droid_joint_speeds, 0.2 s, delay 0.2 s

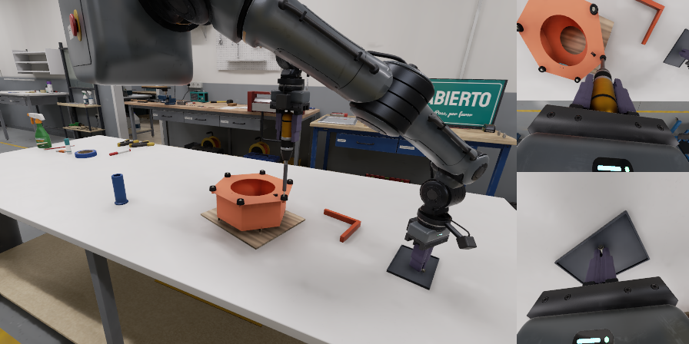R joints 50 41 -68 36 -63 -9 2, 510 -480 776, 1 5 -100, -97 26 0, 3. L joints 113 -16 -113 93 -60 21 35, 353 -140 1071, 0 0 -100, 26 -97 0, 35. Torso joints 519. Base. Camera -178 -644 1221, 61 72 -33, 77 -64 2

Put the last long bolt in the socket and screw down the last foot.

[0.02, 0.17, 0.07, 0.31, -0.13, -0.08, 0.13, 1.00, -0.01, -0.01, -0.01, -0.02, 0.00, 0.00, -0.01, 1.00, 0.000, 0.000, 0.000, 0.00]
